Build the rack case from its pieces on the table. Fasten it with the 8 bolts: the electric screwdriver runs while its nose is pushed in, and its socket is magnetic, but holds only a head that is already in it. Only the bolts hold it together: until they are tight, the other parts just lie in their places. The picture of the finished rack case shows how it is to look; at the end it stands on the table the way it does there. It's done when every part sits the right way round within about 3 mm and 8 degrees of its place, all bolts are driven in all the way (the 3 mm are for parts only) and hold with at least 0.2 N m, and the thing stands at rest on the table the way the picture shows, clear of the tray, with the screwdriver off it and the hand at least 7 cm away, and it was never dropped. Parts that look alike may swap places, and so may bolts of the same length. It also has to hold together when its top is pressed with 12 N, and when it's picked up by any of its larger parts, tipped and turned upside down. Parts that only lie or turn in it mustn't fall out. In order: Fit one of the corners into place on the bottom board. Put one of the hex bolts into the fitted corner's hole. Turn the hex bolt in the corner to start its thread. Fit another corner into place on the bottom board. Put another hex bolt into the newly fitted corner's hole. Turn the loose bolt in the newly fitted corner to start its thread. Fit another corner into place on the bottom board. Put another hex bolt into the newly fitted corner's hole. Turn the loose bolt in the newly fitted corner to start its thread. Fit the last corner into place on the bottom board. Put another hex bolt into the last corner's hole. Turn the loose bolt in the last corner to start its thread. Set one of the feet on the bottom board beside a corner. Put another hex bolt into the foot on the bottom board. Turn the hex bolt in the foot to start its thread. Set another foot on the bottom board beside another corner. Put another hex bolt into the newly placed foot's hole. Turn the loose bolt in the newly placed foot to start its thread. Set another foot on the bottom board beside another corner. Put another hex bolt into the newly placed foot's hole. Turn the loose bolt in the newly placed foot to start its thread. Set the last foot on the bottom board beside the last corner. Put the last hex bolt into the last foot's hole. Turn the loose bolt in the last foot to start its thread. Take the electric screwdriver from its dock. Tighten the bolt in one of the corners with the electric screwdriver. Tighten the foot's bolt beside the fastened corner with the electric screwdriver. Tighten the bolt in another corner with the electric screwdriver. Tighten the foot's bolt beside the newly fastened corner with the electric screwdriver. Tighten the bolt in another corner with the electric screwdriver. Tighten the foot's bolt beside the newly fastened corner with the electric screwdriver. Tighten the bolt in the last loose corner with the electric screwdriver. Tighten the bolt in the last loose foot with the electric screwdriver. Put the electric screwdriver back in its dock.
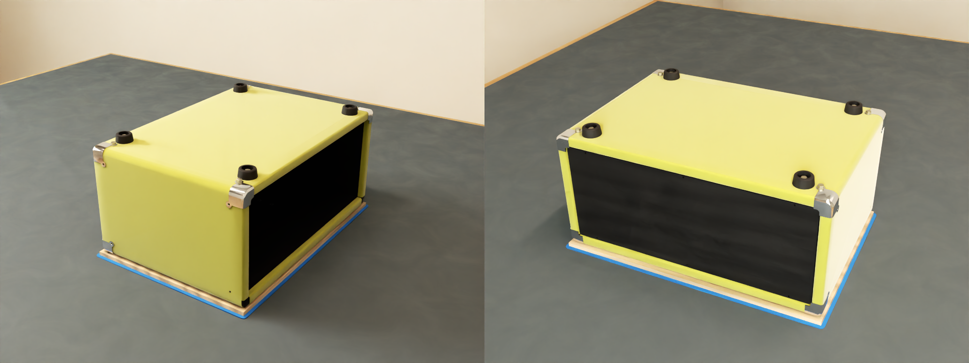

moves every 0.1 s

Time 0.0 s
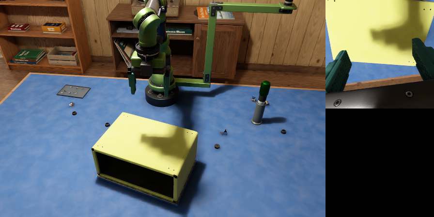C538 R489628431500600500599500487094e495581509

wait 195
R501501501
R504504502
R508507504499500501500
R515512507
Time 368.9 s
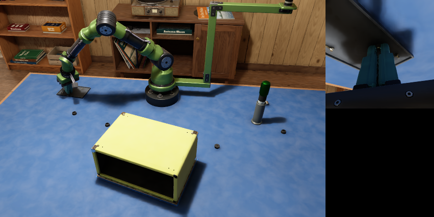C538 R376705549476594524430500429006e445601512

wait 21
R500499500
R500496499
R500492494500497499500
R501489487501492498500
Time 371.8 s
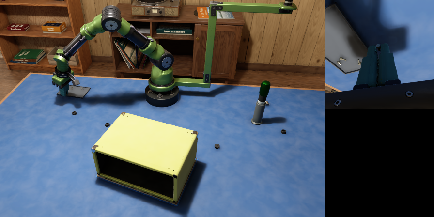C538 R376697530478596516461506408006e451597511

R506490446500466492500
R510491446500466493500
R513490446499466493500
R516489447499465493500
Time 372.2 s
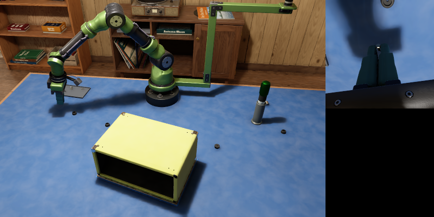C538 R380693509482598506507507400006e454594511

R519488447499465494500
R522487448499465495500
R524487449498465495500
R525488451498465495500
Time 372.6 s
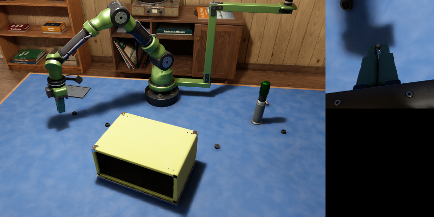C538 R390687484491600496562502422006e458592511

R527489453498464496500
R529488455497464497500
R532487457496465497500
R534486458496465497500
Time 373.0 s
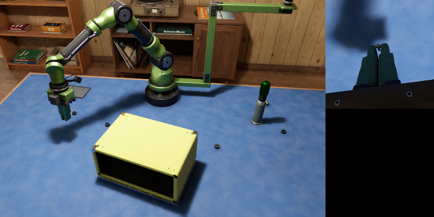C538 R403682464500599489594496465006e460590510

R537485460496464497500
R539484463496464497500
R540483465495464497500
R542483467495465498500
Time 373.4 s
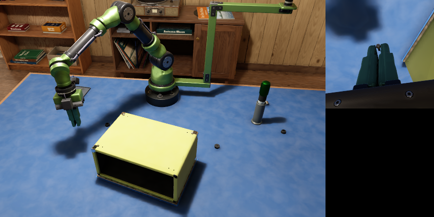C538 R420675448511598486598492519006e462590509

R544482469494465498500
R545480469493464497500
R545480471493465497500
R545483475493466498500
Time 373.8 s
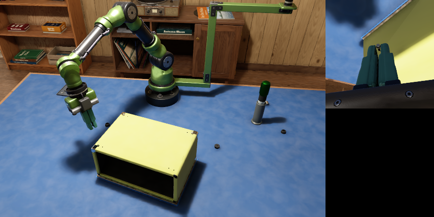C538 R439666434522596485574493567006e465589507

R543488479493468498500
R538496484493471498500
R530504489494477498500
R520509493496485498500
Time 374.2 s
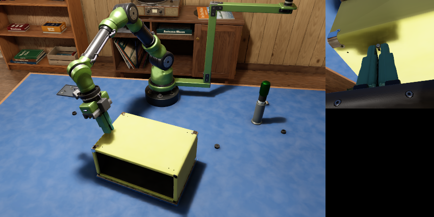C538 R454665428530594487542499591006e466590505

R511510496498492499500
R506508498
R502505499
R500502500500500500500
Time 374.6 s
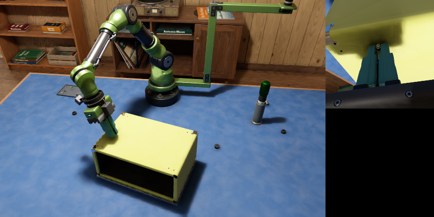C538 R456668427532594487538500592006e465591504

R500501500500500500514
R500500500500500500506
hold
hold
hold
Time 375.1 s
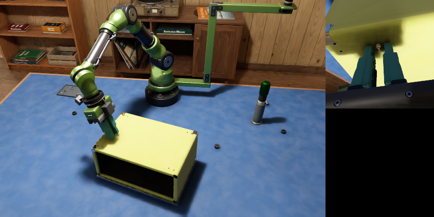C538 R456668427532594487538500593012e465591504

hold
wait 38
R500500500500500499500
R499498500497500494500
R499497500495501488500
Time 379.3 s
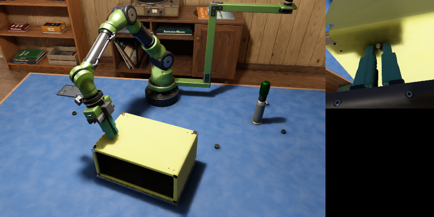C538 R456668427535593486538500593012e464591504

R499497500493501484500
R499498500492501482500
R499498500491501480500
R499498501491501478500
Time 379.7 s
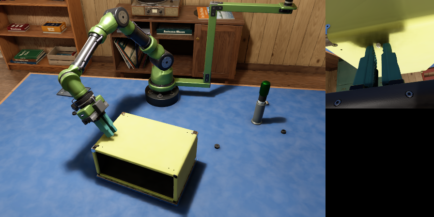C538 R456667427557578475540501592012e455595507

R498498501491501478500e476517504
R498498500490501478500e481517499
R498499500490501478500e482519498
R498499501491501478500e482520497
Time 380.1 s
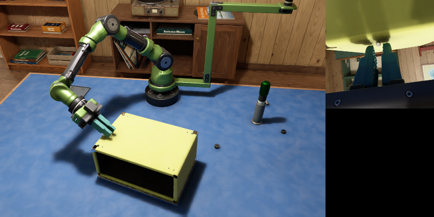C538 R455666427579550464541501591012e446603508

R499500501491501479500e483521497
R499500501492501481500
R499501501493501483500e485522498
R499502500494501485500e490519495
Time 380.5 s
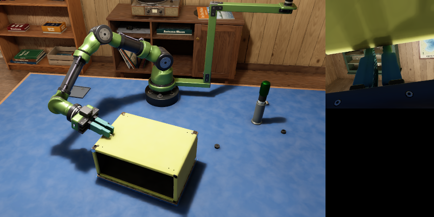C538 R455666428588524459543500591012e438612507

R500503500496500491500
R500501500
hold
hold
hold
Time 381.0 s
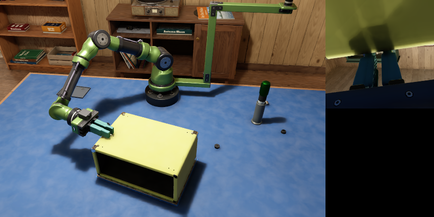C538 R455666428590512457543500590012e437616506

hold
hold
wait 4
R500501500500500501488
hold
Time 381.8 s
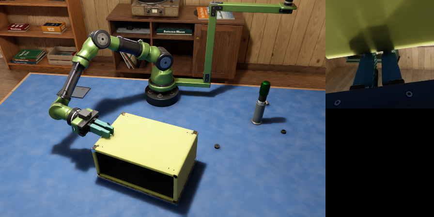C538 R455666428590512457543501590012e437615506

hold
hold
hold
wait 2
R500499500
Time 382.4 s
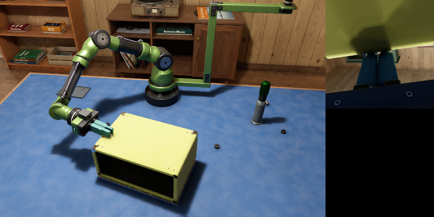C538 R455666428590512457543501590006e437615506

R500496500500500502500
R500491498500499506500
R500487496499498512500
R499488494498496521500
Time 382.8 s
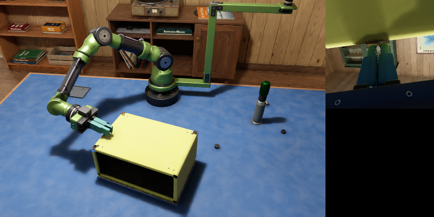C538 R455663427589521459541505591006e440611507

R498490493498493528500
R497494492498490533500
R496497492498489535500
R496499491499487534500
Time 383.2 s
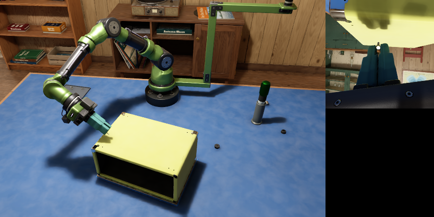C538 R453660424575559469521523595006e450602504

R496501491500485534500
R495501491501483534500
R494502491503481533500
R493504492505481530500
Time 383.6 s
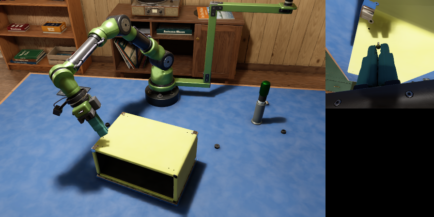C538 R451661420542590487484522596006e460598497

R493506493506482528500
R495508494505485522500
R496509495504489516500
R497508497503494509500
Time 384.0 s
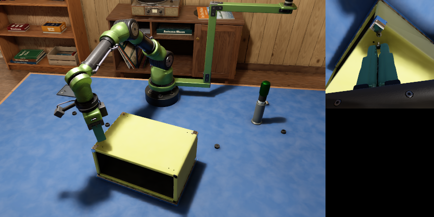C538 R448663417513599500460506591006e467600490

R499506499501498504500
hold
R501501500500500500500
hold
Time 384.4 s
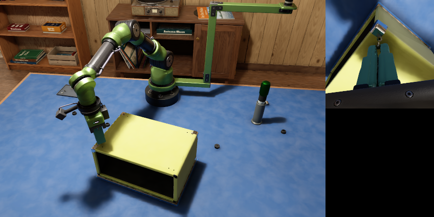C538 R448665417507600502456501590006e468600489

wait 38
R499500501
R498501501500500501500
R497501501
R498501500
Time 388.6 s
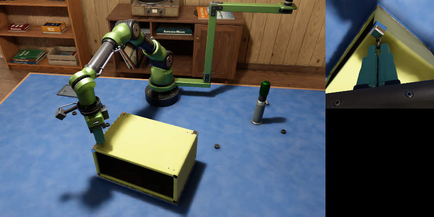C538 R447666417507600502456501590006e468600489

R499501500
R500502500
R500503500
R500503500
